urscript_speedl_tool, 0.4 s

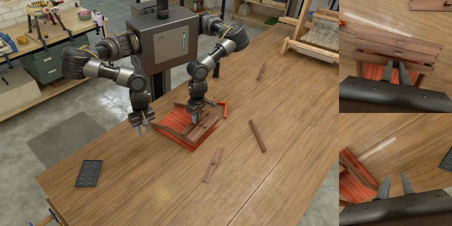R -143 856 841, 0 100 0, -86 0 -51, 30. L 112 907 972, 0 100 0, -64 0 -77, 17. Base. Camera 1008, -2 66 75, 100 3 0

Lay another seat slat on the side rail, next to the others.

speedl(in_tool([0.000, 0.000, 0.000, 0.00, 0.00, 0.00]), a=5) # right
rq_move(186) # right
speedl(in_tool([0.002, -0.002, 0.018, 0.00, 0.00, 0.00]), a=5) # left
rq_move(255) # left
set_base([0.000, 0.000, 0.000])
